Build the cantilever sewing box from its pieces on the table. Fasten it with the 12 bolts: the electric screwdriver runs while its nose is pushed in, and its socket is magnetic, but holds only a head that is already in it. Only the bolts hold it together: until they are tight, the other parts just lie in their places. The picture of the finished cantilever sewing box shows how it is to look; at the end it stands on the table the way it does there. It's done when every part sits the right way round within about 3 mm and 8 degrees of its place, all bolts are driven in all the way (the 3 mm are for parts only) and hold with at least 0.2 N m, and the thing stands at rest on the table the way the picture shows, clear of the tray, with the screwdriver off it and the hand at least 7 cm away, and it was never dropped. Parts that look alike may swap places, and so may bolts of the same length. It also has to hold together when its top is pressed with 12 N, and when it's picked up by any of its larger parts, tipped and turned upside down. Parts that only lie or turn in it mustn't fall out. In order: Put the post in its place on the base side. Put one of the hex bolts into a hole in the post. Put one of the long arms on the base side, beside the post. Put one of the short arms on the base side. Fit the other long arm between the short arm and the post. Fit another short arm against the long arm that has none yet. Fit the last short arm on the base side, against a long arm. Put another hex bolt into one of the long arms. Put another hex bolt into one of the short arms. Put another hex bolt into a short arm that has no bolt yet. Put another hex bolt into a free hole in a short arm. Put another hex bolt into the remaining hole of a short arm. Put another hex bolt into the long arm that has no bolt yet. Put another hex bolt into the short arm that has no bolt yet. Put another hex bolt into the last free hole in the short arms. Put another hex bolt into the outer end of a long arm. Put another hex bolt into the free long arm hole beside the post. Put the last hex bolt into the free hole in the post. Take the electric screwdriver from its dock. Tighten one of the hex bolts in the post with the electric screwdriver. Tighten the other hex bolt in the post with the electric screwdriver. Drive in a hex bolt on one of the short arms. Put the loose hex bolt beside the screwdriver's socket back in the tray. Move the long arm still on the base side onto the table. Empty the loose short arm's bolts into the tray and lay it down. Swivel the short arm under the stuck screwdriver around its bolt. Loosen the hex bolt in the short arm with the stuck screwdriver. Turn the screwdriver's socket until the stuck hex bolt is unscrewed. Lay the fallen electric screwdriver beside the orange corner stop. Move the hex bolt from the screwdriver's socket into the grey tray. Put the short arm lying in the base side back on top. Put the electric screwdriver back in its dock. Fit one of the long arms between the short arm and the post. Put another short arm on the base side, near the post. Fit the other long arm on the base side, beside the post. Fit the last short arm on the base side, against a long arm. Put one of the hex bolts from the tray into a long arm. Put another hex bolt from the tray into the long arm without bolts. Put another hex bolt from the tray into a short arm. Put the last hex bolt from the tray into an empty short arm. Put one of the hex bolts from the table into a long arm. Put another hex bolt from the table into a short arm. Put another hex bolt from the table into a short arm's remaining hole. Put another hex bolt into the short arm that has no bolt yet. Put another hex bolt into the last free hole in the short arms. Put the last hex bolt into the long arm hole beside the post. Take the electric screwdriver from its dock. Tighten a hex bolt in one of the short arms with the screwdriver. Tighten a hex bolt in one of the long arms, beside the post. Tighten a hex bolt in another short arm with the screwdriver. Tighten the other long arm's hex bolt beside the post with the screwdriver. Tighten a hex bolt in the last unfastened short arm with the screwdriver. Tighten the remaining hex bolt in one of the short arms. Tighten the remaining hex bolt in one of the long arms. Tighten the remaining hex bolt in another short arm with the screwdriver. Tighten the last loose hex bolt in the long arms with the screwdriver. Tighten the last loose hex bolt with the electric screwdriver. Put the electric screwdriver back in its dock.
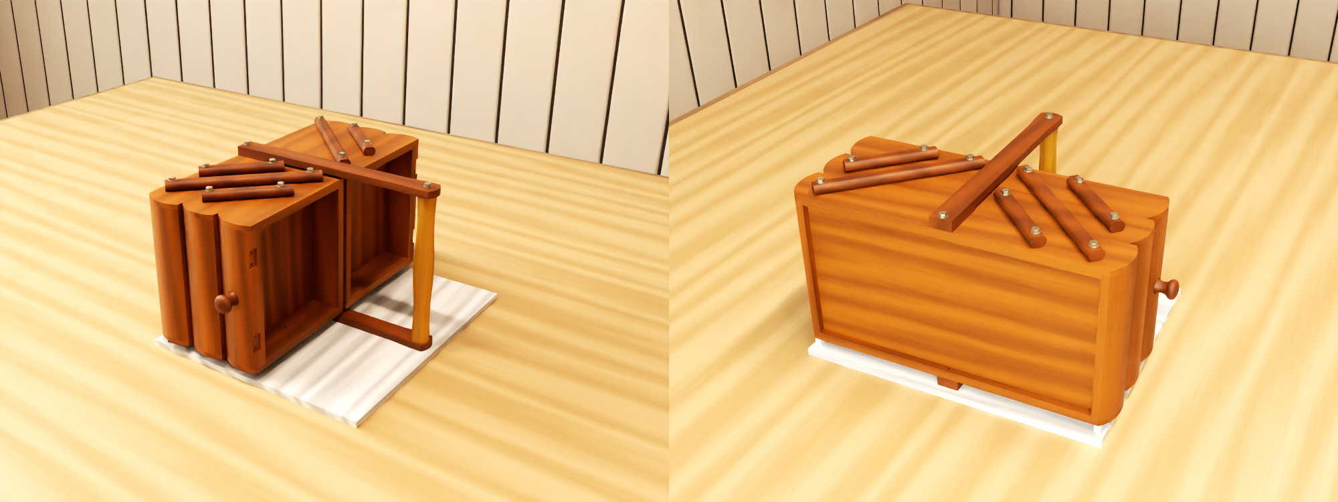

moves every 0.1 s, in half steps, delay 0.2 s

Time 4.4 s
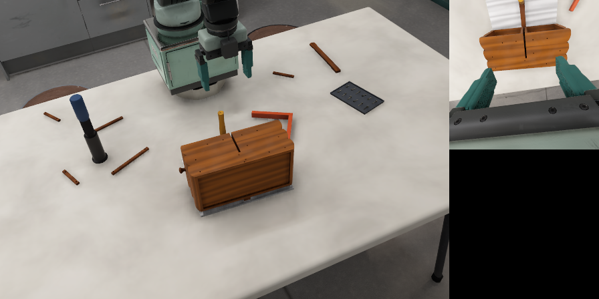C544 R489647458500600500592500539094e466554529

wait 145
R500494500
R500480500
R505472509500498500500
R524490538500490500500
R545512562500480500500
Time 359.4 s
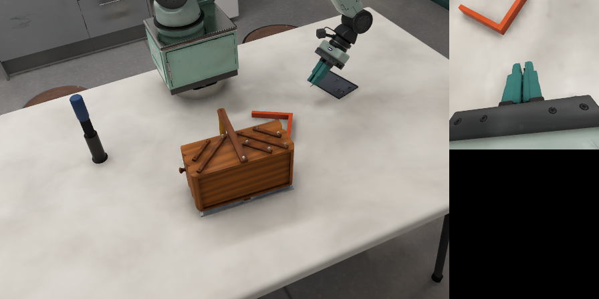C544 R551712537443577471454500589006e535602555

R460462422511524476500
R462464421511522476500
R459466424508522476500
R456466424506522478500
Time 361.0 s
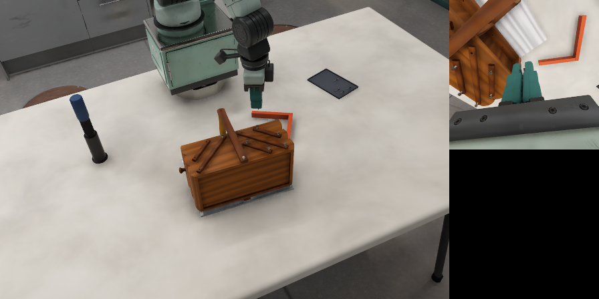C544 R503681476506600502516497599006e467561518

R415482456494524473500
R414490452494524473500
R420502446491524473500
R430510442490522474500
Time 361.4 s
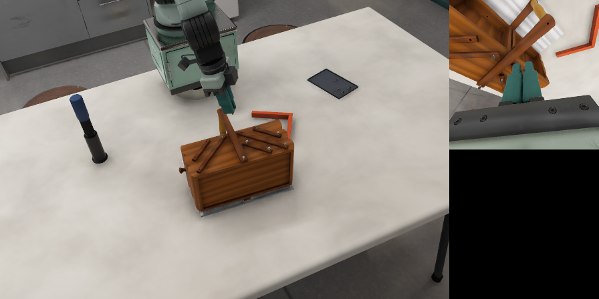C544 R485677466526596494533497594006e446559518

R445514450491518481500
R460518460493514487500
R478522477496508493500
R493522493
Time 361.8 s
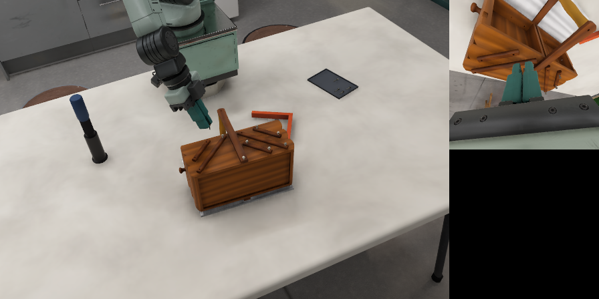C544 R472680455539591484545497589006e429565514

hold
hold
R500500500
hold
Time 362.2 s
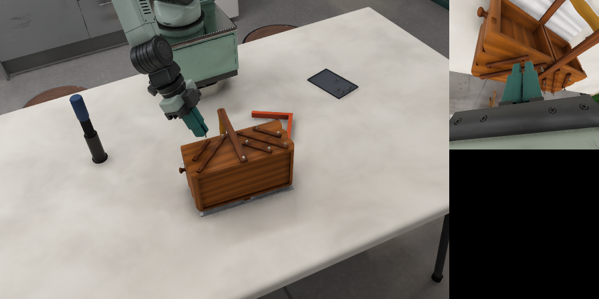C544 R471683454540590483546497589006e427568512

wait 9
R500504500500500497500
R500508500
R499510501500500497500
R501512501500500497500
R501512501
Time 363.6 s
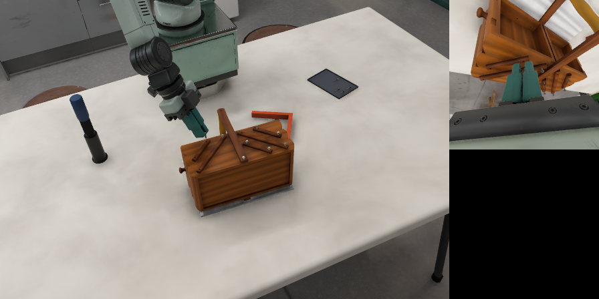C544 R471684454541590483546496589006e425569511

R500508500499500499500
R500506500
R500506500
R500506500
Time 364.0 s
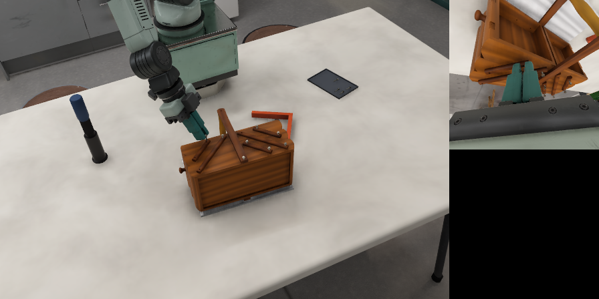C544 R471686454542589482546496589006e423571510

hold
R500504500
R499506501
R500500500
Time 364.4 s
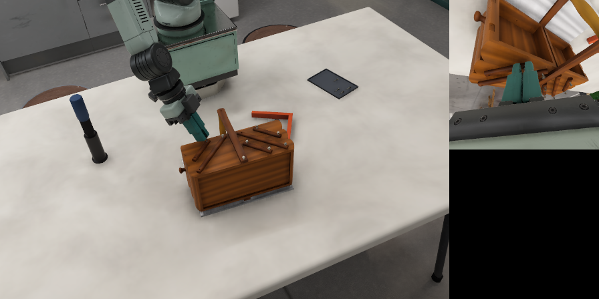C544 R471687454542589482546496589006e423571510

hold
hold
hold
hold
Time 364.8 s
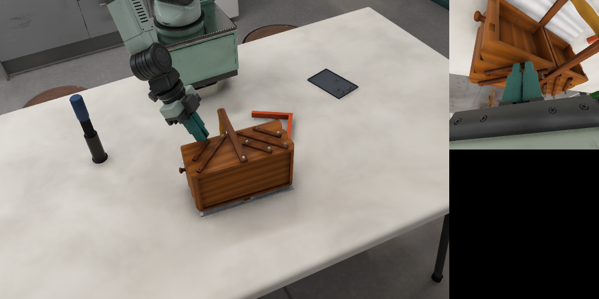C544 R472687454542589482546496589006e423571510

hold
hold
hold
hold
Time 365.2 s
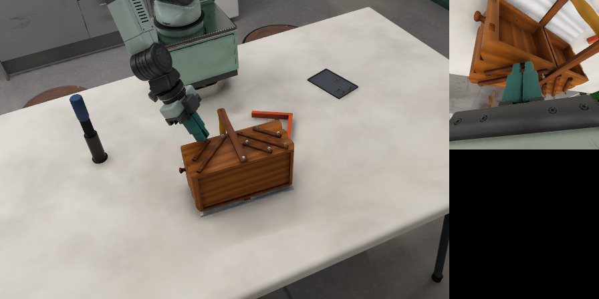C544 R471687454542589482546496589006e423571510

hold
hold
hold
hold
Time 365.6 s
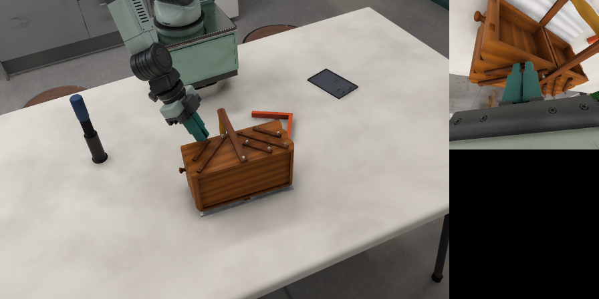C544 R471687454542589482546496589006e423571510

hold
R499502501
R497502500
hold
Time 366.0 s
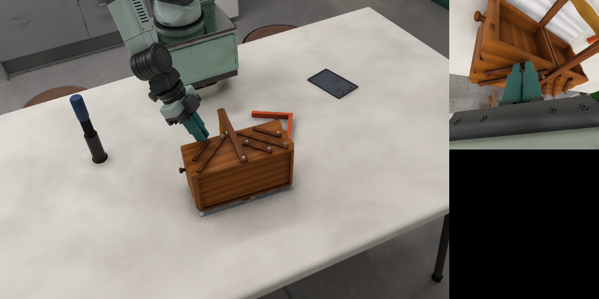C544 R471687454542589482546496589006e423571510

hold
R500502500
R500502500
R500504500
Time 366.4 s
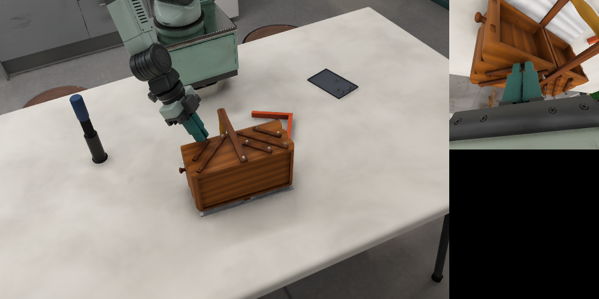C544 R471687454542589482546496589006e423571509

hold
R501504501
hold
R501504499
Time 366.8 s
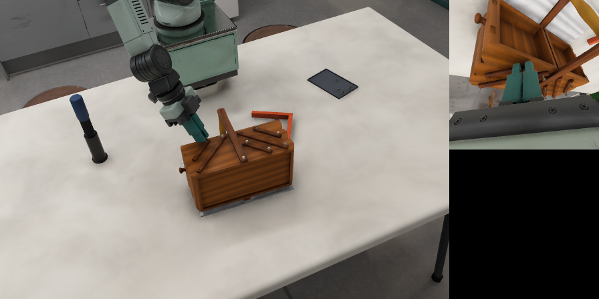C544 R471688454542589482546496589006e423572509

R501504499
hold
R500504500
R500506500
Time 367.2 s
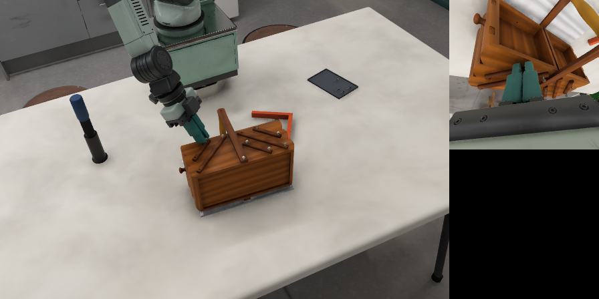C544 R471689454542589482546496589006e423572508

hold
R501504501
R501506501
R500500500
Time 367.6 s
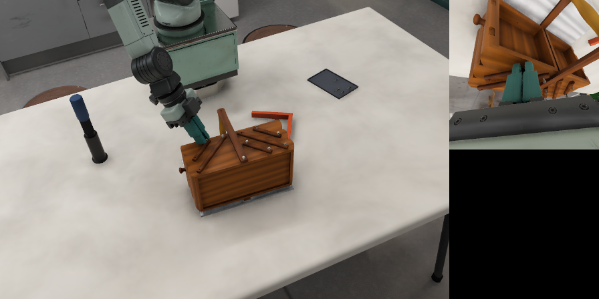C544 R471690454542589482546496589006e423573508

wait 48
R500500500500500500514
R500500500500500500507
hold
hold
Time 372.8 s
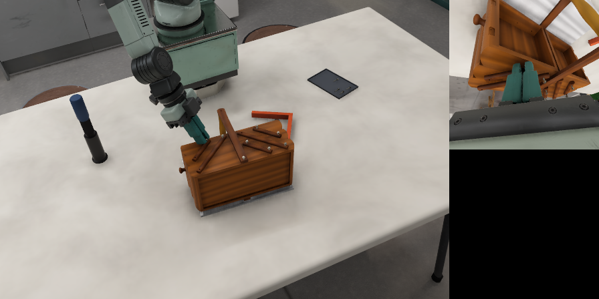C544 R471690454542589482546496589006e423573508

hold
hold
hold
hold
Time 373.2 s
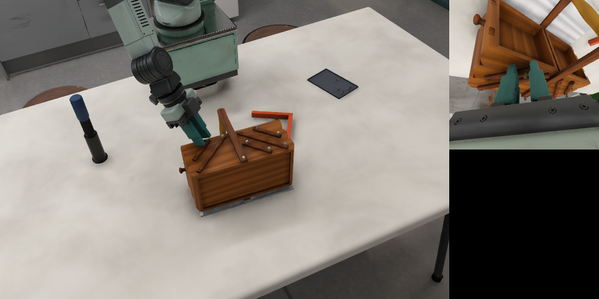C544 R471690454542589482546496589015e423573508

R500498500
R500484500
R504468504
R523458522500494503500
R545456543501486504500
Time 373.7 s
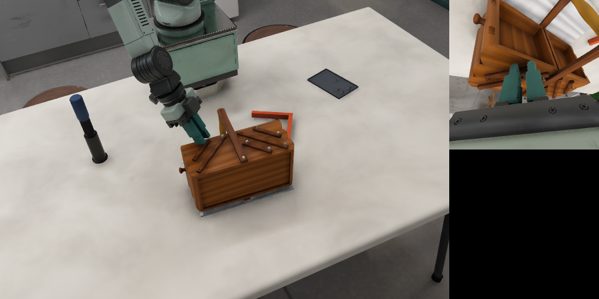C544 R472687454542589482546496589013e424570510

R568464555503482506500
R582478558503480509540
R589490554503480509540
R590496547503478509540
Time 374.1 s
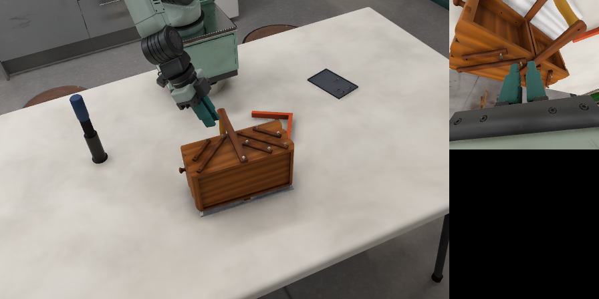C544 R483679464540591487537497593013e435562516

R592500546503478509540
R593500547503480509537
R587502550501482507500
R589506557501480507500
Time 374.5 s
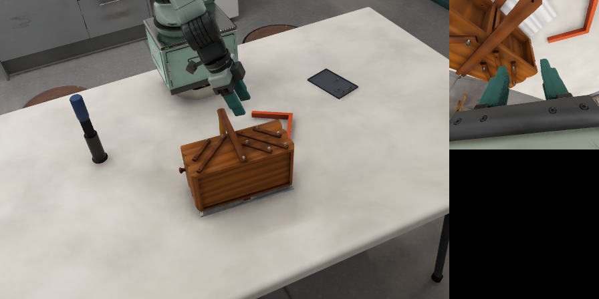C544 R503678475535593495521497598064e451560517

R581512561501482507500
R577516565500482508500
R574524570500482508500
R570528572500482506500
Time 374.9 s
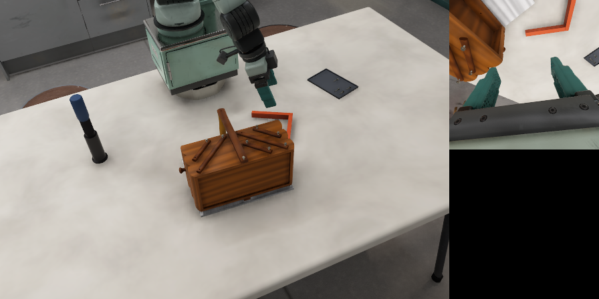C544 R522680488530595500507497600080e467560520

R564532574500482506500
R561534577498482507500
R555534580498482507500
R552534585498482507500
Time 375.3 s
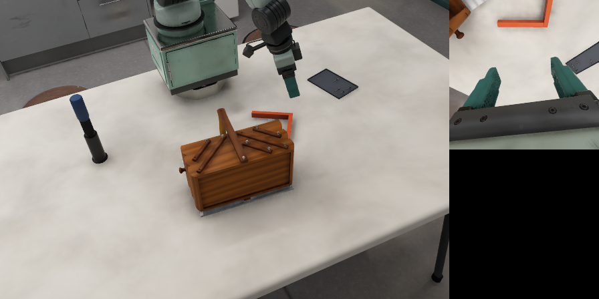C544 R536686504525597504494498600080e483563523

R547534585500482508500
R545534586498480510500
R548536584497480508500
R552536582497480506500
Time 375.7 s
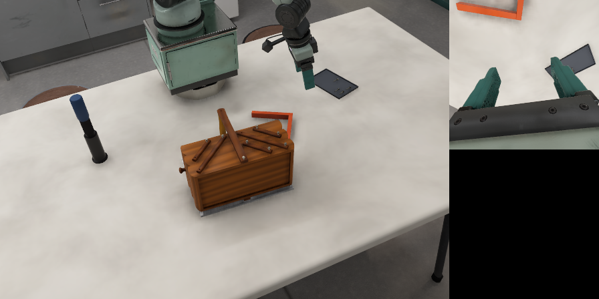C544 R547694523518598506480498598080e499567532

R557536578497478506500
R563536573496478507500
R567536572497480508500
R568534567497482508500
